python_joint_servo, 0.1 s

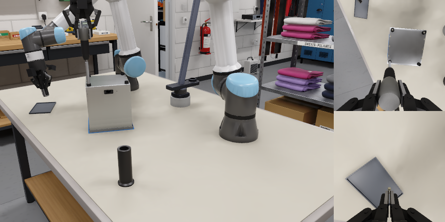R joints -14 11 118 121 80 -39, 542 -361 847, -8 20 -98, -41 89 21, 2. L joints 29 10 73 83 91 99, 490 33 1150, 1 1 -100, -94 34 -1, 34. Camera 964 1124 1275, -58 -74 -35, -79 62 0
right.servo_j([-0.247, 0.187, 2.063, 2.119, 1.397, -0.686])
right.gripper.move(0.002)
left.servo_j([0.503, 0.170, 1.279, 1.457, 1.581, 1.723])
left.gripper.move(0.034)

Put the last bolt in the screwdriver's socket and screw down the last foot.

right.servo_j([-0.275, 0.173, 2.034, 1.944, 1.311, -0.514])
right.gripper.move(0.000)
left.servo_j([0.504, 0.169, 1.291, 1.471, 1.581, 1.724])
left.gripper.move(0.024)
